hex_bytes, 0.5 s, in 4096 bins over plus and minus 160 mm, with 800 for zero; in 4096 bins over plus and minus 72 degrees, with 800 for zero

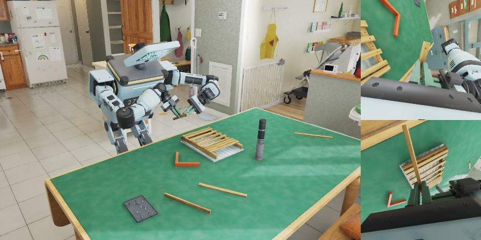R -8 639 1653, 60 78 -17, 71 -42 57, 6. L 29 612 1615, -70 42 -57, -60 -78 16, 6. Base. Camera 804, 0 37 93, 100 0 0

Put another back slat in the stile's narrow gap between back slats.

800800800800800800FFF7FB80A7FC800800800C4F800800800
